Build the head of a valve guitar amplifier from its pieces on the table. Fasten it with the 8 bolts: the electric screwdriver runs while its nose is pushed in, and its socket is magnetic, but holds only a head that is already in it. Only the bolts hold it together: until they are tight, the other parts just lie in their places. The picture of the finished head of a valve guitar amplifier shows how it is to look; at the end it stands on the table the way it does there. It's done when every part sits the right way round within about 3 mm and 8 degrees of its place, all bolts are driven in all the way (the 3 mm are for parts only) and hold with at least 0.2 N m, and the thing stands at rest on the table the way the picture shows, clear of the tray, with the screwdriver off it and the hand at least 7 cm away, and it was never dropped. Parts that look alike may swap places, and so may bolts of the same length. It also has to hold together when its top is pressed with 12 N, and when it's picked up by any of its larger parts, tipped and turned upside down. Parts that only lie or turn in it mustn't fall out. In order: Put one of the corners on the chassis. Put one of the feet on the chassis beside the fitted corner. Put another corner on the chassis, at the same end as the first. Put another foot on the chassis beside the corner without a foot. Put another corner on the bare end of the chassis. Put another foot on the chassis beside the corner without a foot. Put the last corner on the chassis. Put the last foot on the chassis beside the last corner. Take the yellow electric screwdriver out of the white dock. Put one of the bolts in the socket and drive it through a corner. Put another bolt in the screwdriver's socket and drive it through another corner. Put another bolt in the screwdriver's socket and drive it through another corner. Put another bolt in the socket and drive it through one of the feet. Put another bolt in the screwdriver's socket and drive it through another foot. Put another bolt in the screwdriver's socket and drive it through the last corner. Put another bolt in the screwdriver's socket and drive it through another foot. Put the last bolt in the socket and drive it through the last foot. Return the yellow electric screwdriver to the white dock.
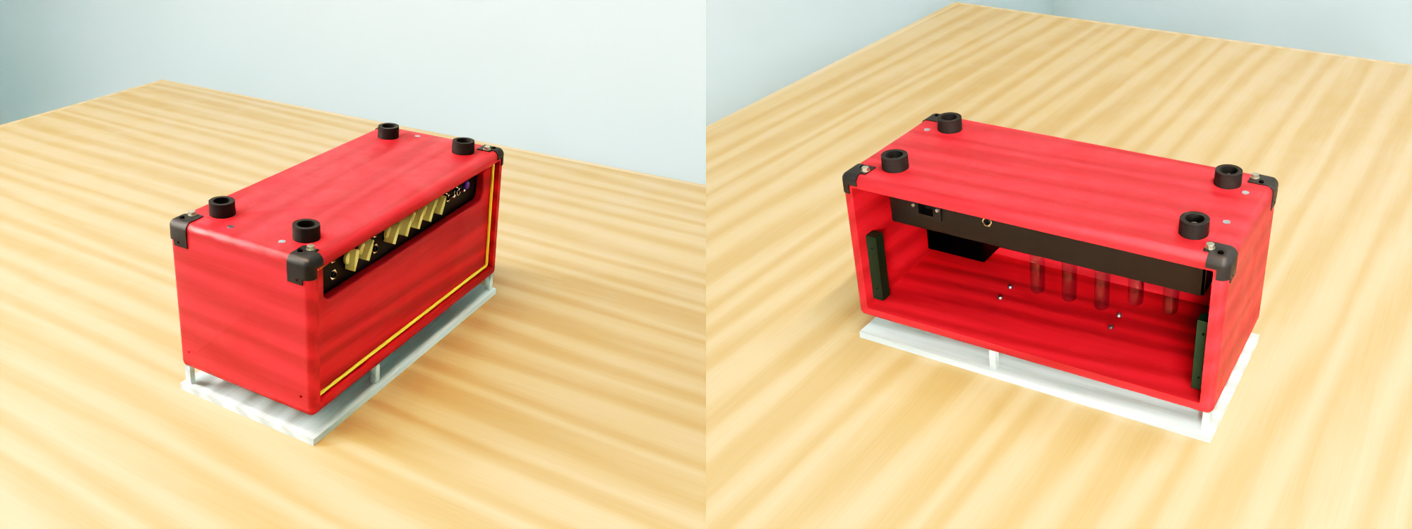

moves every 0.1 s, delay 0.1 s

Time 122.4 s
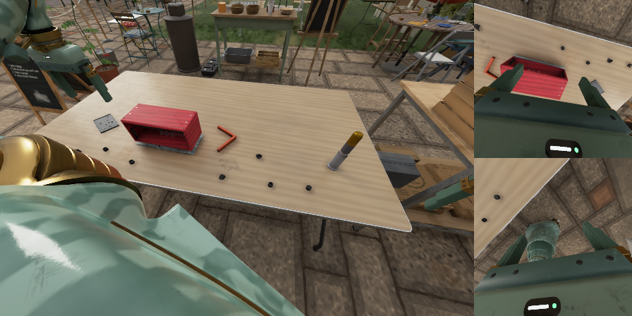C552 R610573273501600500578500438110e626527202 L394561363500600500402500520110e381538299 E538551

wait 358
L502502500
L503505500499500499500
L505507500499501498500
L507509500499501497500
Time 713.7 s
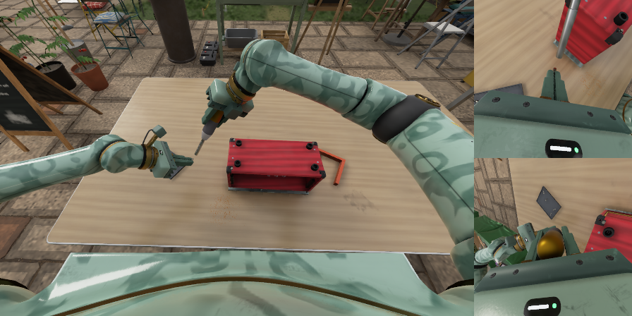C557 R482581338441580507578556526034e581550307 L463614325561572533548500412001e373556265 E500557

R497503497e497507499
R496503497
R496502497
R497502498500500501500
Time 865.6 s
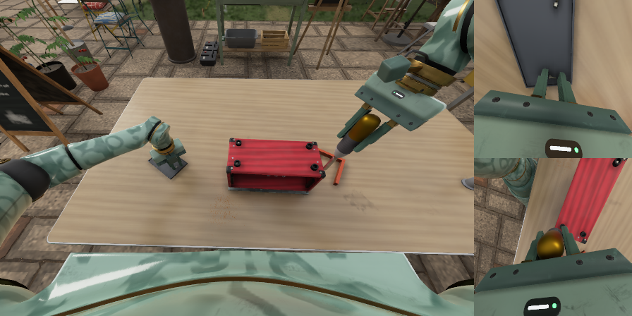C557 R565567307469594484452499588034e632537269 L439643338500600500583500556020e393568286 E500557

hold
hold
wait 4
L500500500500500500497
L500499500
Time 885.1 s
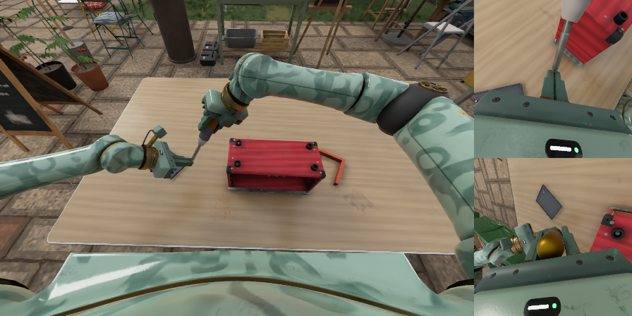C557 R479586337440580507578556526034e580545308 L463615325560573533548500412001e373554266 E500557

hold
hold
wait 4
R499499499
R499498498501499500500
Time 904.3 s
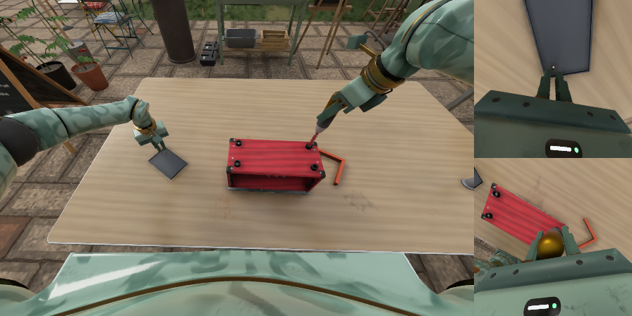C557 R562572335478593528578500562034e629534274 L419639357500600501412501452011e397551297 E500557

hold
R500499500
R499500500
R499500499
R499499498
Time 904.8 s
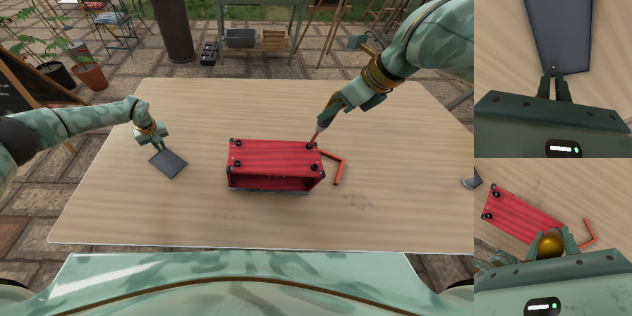C557 R562572335478594528578500562034e629534274 L419639357500600501412501452011e397551297 E500557

R500499498
hold
R501500500
hold
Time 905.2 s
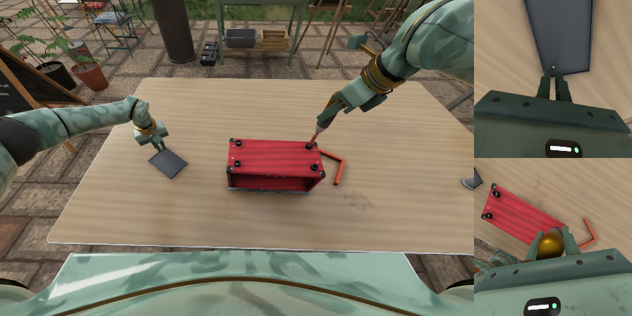C557 R562572335478593528578500562034e629534274 L419639357500600501412501452011e397551297 E500557

hold
hold
hold
Re499505501
hold
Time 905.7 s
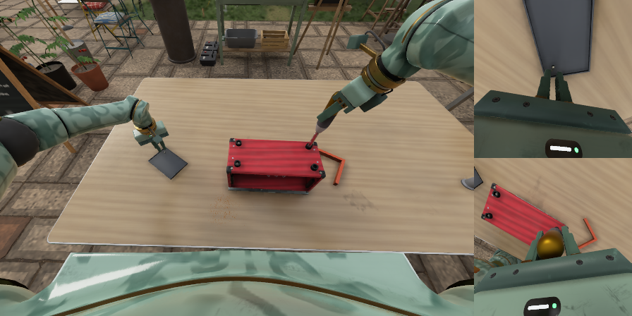C557 R562572335478593528578500562034e629534274 L419639357500600501412501452011e397551297 E500557

hold
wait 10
R501499499
hold
R501499500
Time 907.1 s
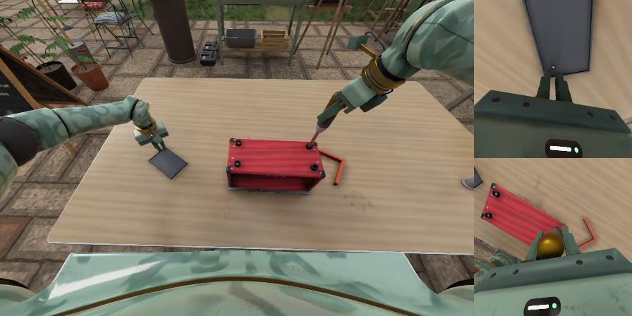C557 R563572335478593528578500562034e629535274 L419640357500600501412501452011e397551297 E500557

hold
R500499501
R499499500
R498499499
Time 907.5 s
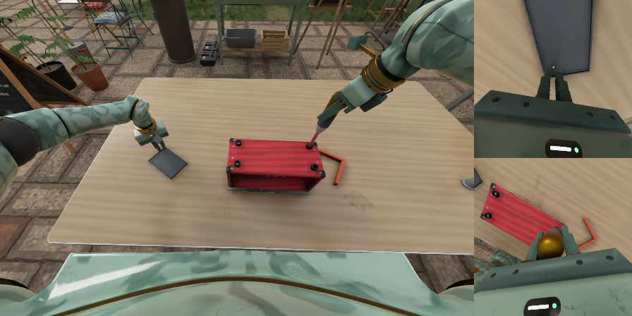C557 R563572335478594527578500562034e629535274 L419639358500600501412501452011e397551297 E500557

hold
R499499498
R500500499
hold
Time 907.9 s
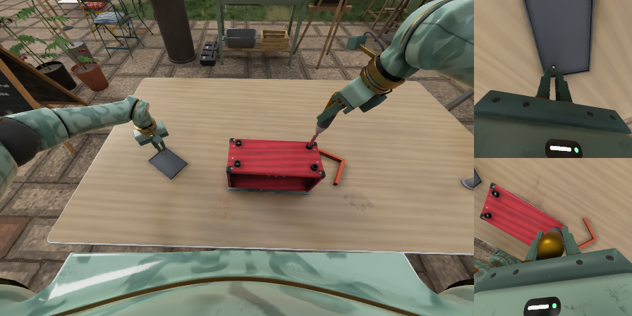C557 R562572335479594528578499562034e629535274 L419639358500600501412501452011e397551297 E500557

hold
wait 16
R500501500
R500502500
R499503499
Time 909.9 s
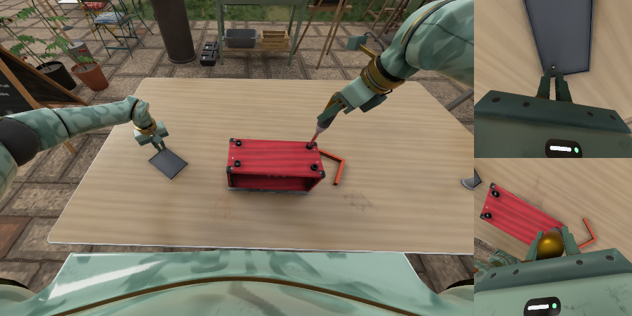C557 R563572335478594528578500562034e629535274 L419639358500600501412501452011e397551297 E500557

R499504499
R500505499
hold
R500504500
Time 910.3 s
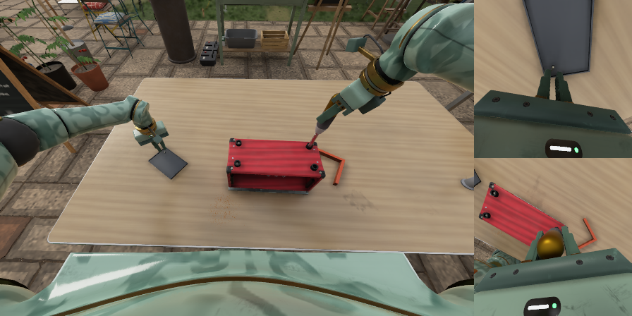C557 R563573335478593529578499562034e629536274 L419639358500600501412501452011e397551297 E500557

hold
hold
hold
R500503500
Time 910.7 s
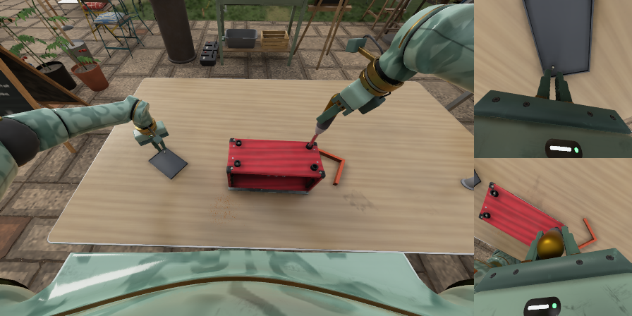C557 R563573335478593528578499562034e629536274 L419640358500600501412501452011e397551297 E500557

hold
R501503500
hold
R500504500
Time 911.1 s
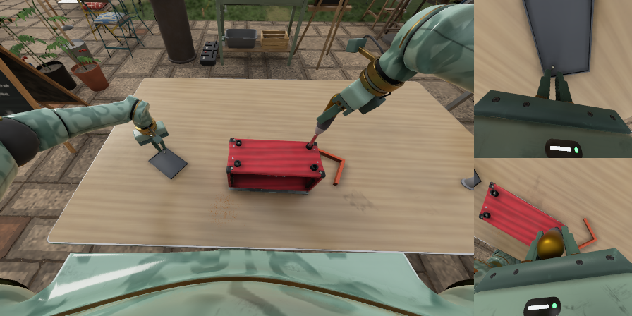C557 R563573335478593528578500562034e629536274 L419639358500600501412501452011e397551297 E500557

hold
hold
hold
hold
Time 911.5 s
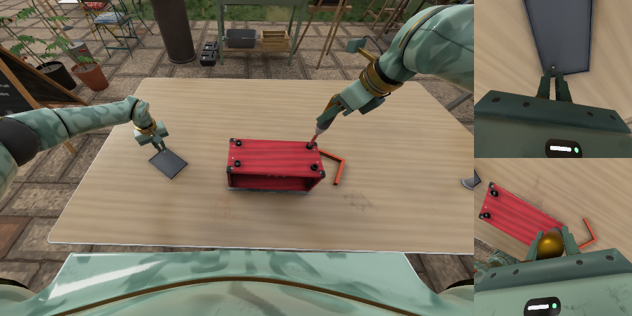C557 R563574335478593528578499562034e629536274 L419639358500600501412501452011e397551297 E500557

hold
R499503500
hold
hold
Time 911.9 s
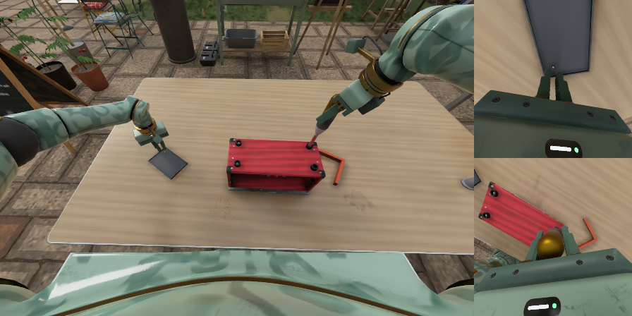C557 R563574335478593528578499562034e629536274 L419639358500600501412501452011e397551297 E500557

hold
R500503500
hold
hold
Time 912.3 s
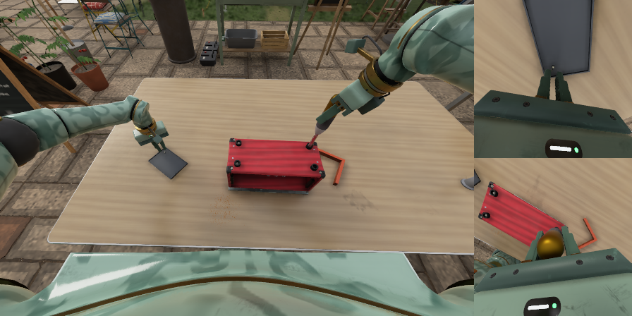C557 R563574335478593528578499562034e629536274 L419639358500600501412501452011e397551297 E500557

R500504500
hold
hold
hold
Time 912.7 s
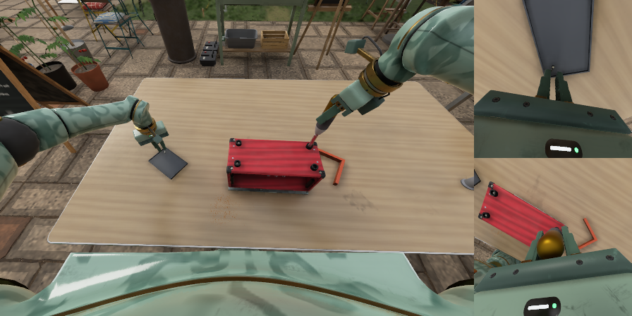C557 R563574335478593528578499562034e629536274 L419639358500600501412501452011e397551297 E500557

R500503499
hold
R500504499
hold
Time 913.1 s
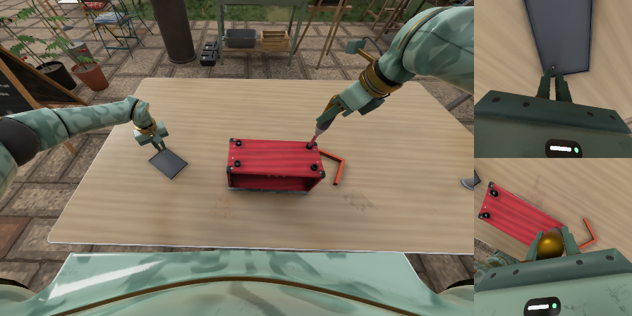C557 R563574335478593529578499562034e629536274 L419639358500600501412501452011e397551297 E500557

hold
hold
R499504500
hold
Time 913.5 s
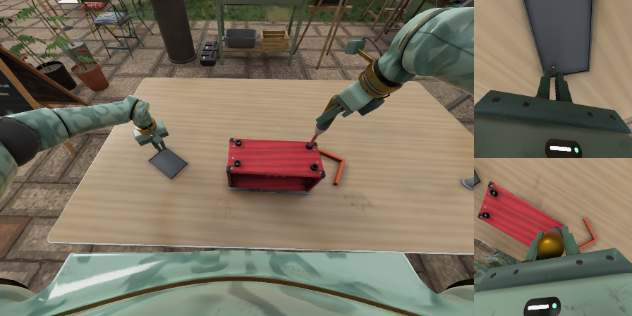C557 R563574335478593529578499562034e629536274 L419639358500600501412501452011e397551297 E500557

hold
hold
hold
hold
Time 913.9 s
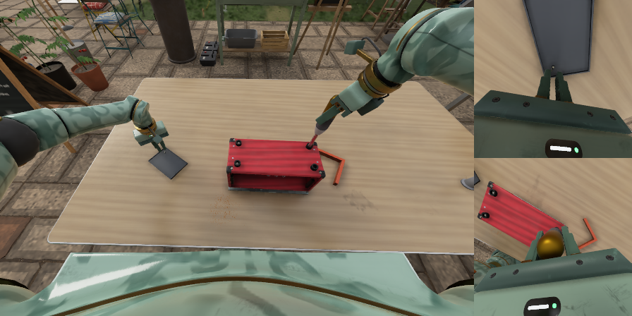C557 R563574335479593528578499562034e629536274 L419639358500600501412501452011e397551297 E500557

hold
hold
R500503500
hold
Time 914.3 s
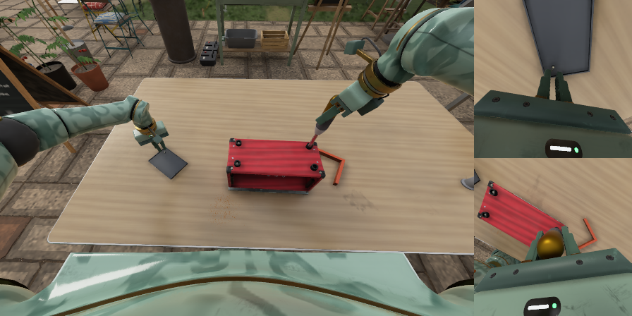C557 R563574335478593528578499563034e629536274 L419639358500600501412501452011e397551297 E500557

hold
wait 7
R500500499
R499496499
R499490498
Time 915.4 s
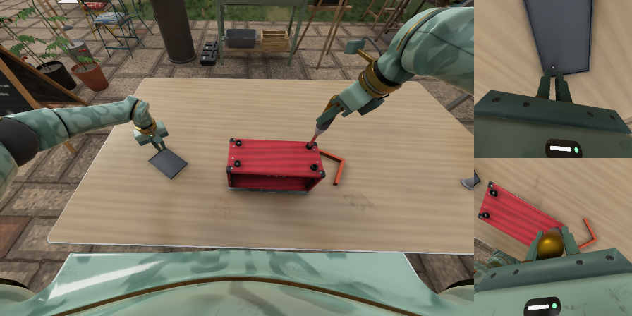C557 R563574335478593528578499562034e629536274 L419639358500600501412501452011e397551297 E500557

R498484498
R498480498
R499484499
R500491500
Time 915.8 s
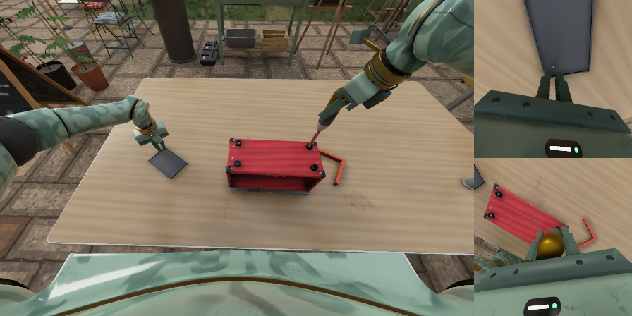C557 R562569335478594528578500562034e629534274 L419639358500600501412501452011e397551297 E500557

hold
hold
hold
hold
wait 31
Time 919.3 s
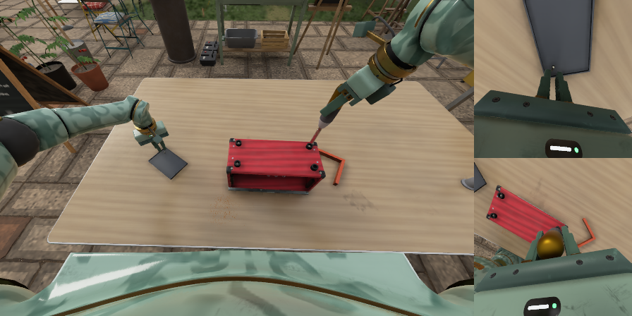C557 R562567335478593528578500562034e628533275 L419640357500600501412501452011e397551297 E500557

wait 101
L501500498
L502501496
L502502495
L502503495
L502503496
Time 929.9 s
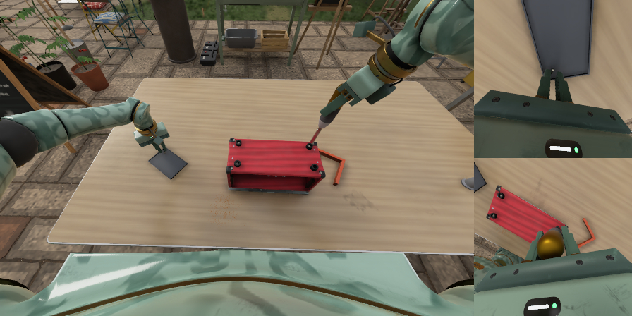C557 R562567335478593528578500562034e628533275 L420640356500600501412501452011e396551296 E500557

L503502496
L503502496
L502503497
L500504498
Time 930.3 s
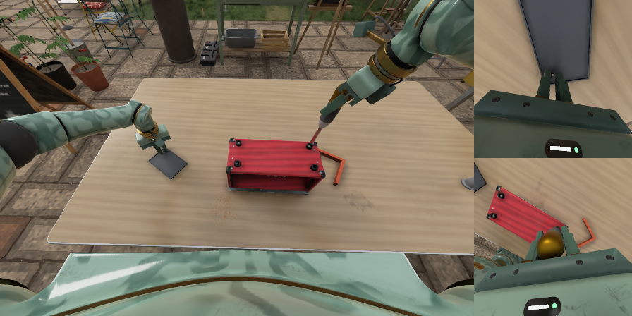C557 R562567335478593528578500562034e628533275 L421642355500600501412501452011e396552296 E500557

L500504499
L500503499
hold
L500501499
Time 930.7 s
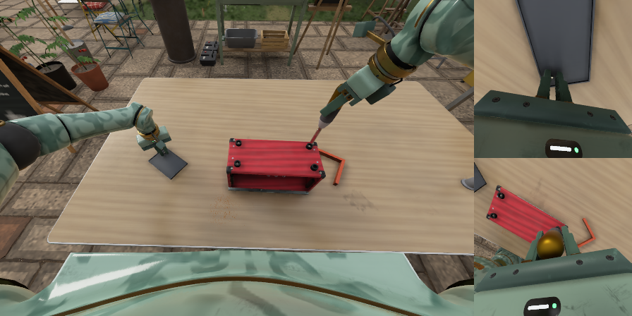C557 R562567335478593528578500562034e628533275 L421643354500600501412501452011e396553296 E500557

L500501499
L500502500
hold
L500499500
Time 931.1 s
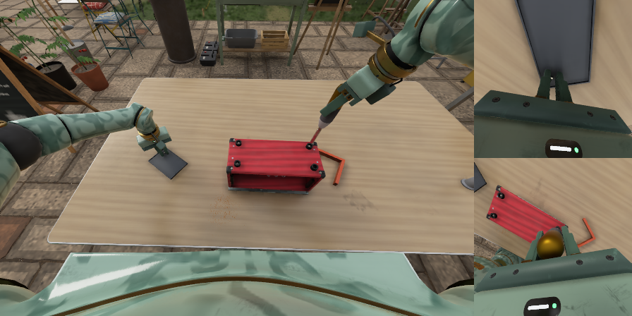C557 R562567335478593528578500562034e628533275 L421644354500600501413501452011e397553296 E500557

hold
hold
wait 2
L500500499
hold
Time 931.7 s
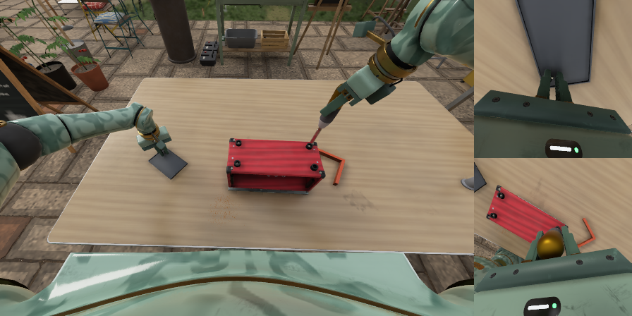C557 R562567335478593528578500562034e628533275 L421644354500600501412501452011e397553296 E500557

L500500500500500500497
hold
L500500500500501500508
L500500499500501500497
L500500499500500500497
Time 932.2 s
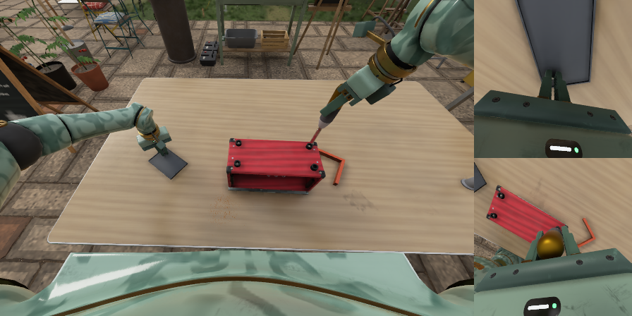C557 R562567335478593528578500562034e628533275 L421644354500600501412501452008e397553296 E500557

hold
hold
hold
L500500500500500500508
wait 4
L500499499500499500500
L500498499500497500500
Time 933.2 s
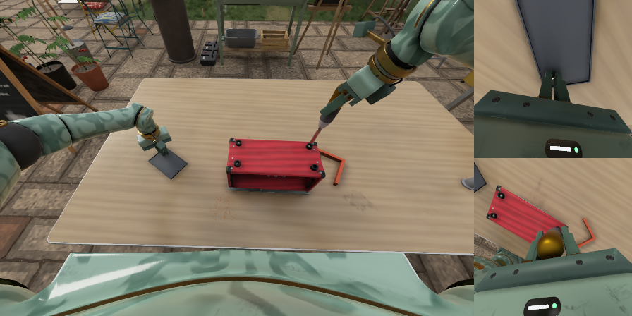C557 R562567335478593528578500562034e628533275 L421644354500600500412500452006e397553296 E500557

L501497498500489500500
L502496496500480500500
L502498496500475500500
L502500496500475500500
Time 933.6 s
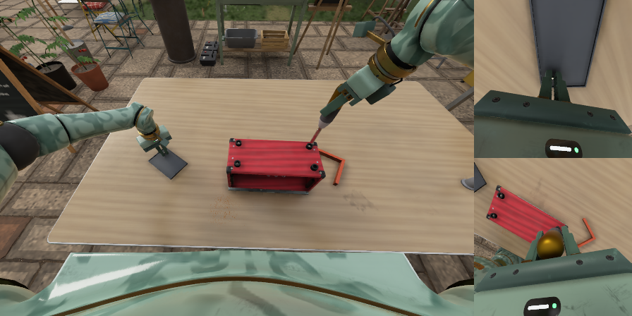C557 R562567335478593528578500562034e628533275 L422643353500600500424500435006e396553296 E500557

L503502497500482500500
L502502498500491500500
hold
L500500500501499500514
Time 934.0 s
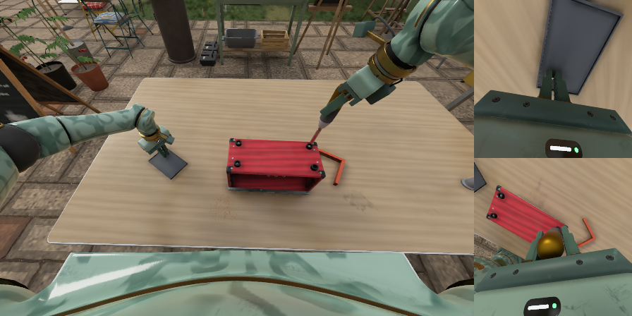C557 R562567335478593528578500562034e628533275 L423644352500600500441500420006e396554295 E500557

L500499500501500500505
L500499499500500500497
hold
L500500500500500500497
